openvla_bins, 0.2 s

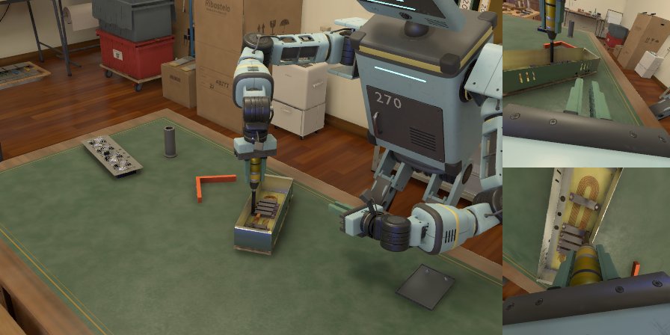R 9 29 1561, -2 89 46, -95 13 -28, 32. L 228 108 1481, -57 -24 79, 82 -26 51, 12. Base. Camera 918, 2 -88 -48

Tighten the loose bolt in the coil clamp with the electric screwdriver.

128 128 128 128 128 128 1 128 128 128 128 128 128 28 128 128 128
